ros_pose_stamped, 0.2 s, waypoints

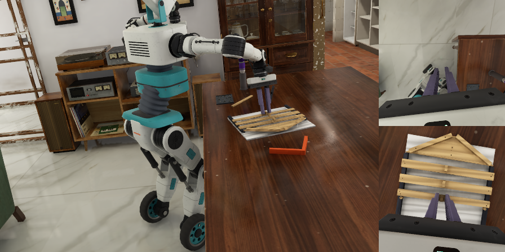R 250 -507 38, -12 -21 -97, -86 51 0, 20. L 377 241 265, 0 0 -100, 81 -58 0, 20. Base. Camera -1053 -1538 663, 58 72 -37, 74 -66 -13
right_pose: {position: {x: 0.2502, y: -0.5070, z: 0.0376}, orientation: {x: 0.494, y: -0.861, z: 0.060, w: 0.105}}
right_gripper: {position: 0.0198}
left_pose: {position: {x: 0.3767, y: 0.2407, z: 0.2652}, orientation: {x: -0.889, y: -0.458, z: 0.000, w: 0.001}}
left_gripper: {position: 0.0197}
base: {forward: 0.0000, left: 0.0000, turn_left: 0.000}

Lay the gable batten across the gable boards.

right_pose: {position: {x: 0.2513, y: -0.5043, z: 0.0529}, orientation: {x: 0.494, y: -0.861, z: 0.060, w: 0.104}}
